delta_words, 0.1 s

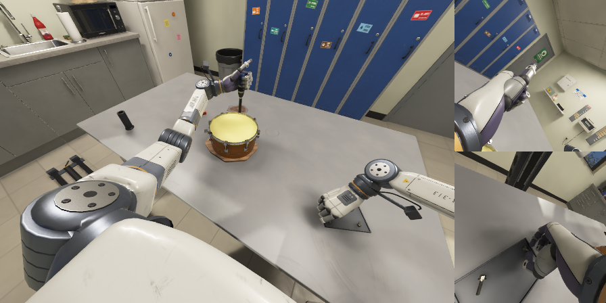R 357 557 191, 0 100 0, -92 0 -38, 5, tips 18 33 106, 18 61 108, 7 43 74, -10 40 66, -21 39 60. L 114 268 651, 84 -9 -53, -51 17 -84, 0, tips 66 -94 80, 21 -38 70, 5 -36 68, -11 -33 67, -27 -38 70. Base. Head 32 48. Camera 567, 0 74 67, 100 0 0

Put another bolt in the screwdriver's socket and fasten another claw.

R away 1 open 1t500500500i500500500m500500500r500500500l500500500 L down 3 away 1 tipnear 1t498499500i500500496m500497495r500498495l500500497 B500500500
